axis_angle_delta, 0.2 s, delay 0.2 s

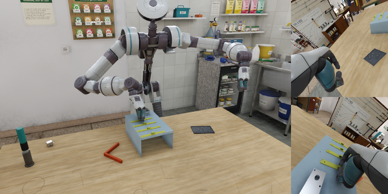R 539 -264 136, 11 0 -99, 99 -7 11, 0, tips 24 47 132, 27 70 135, 9 56 79. L 615 451 275, 0 0 -100, -87 50 0, 1, tips 24 -43 133, 27 -74 135, 9 -54 92. Base. Camera 1628 -609 752, -88 31 -37, 33 94 -1

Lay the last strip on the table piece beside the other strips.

right position: -0.2 -0.1 -0.1; gripper: 0.0; thumb: 0.2 0.7 -0.3; index: 0.1 -0.6 -0.3; middle: 0.0 0.0 0.0
left position: 0.0 0.0 0.0; gripper: 0.1; thumb: 0.0 0.0 0.0; index: -0.1 0.0 0.0; middle: 0.0 0.0 0.0
